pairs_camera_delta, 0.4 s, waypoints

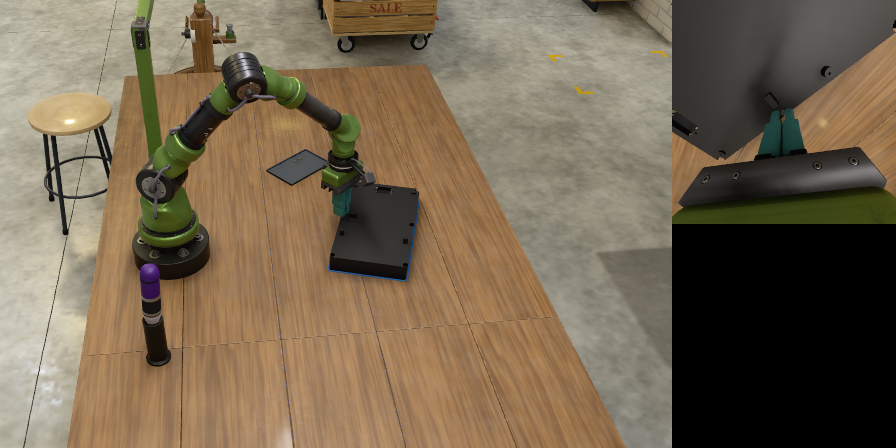R 12 -36 1831, -3 79 61, -64 45 -62, 6. Camera 1902, 3 -79 -61

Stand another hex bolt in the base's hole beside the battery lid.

position x=+0 y=+1 z=+1 rotation rx=+0.1 ry=+0.0 rz=+0.0 grip=+15
